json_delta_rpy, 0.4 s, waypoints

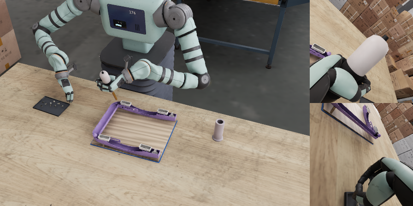R 403 -178 31, 11 -5 -99, 65 76 3, 0, tips 15 33 91, 16 43 91, 6 38 53. L 421 4 208, 13 -99 -5, -90 -14 42, 0, tips 13 -31 102, 17 -37 103, 4 -35 101. Base. Camera 1477 688 1132, -71 -28 -64, -37 93 1

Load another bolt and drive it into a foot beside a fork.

{"right": {"position": {"x": -2.6, "y": 61.9, "z": -3.8}, "rotation": {"roll": -3.8, "pitch": -4.7, "yaw": 24.2}, "thumb": {"thumb_x": 1.1, "thumb_y": 11.1, "thumb_z": -6.5}, "index": {"index_x": 2.0, "index_y": -10.4, "index_z": -8.1}, "middle": {"middle_x": 0.0, "middle_y": 0.2, "middle_z": 0.6}}, "left": {"position": {"x": 67.2, "y": -33.6, "z": -37.3}, "rotation": {"roll": 3.5, "pitch": 17.5, "yaw": 7.1}, "thumb": {"thumb_x": 6.0, "thumb_y": -16.9, "thumb_z": -6.9}, "index": {"index_x": -3.0, "index_y": 21.0, "index_z": -14.0}, "middle": {"middle_x": 0.2, "middle_y": 0.2, "middle_z": 0.1}}}
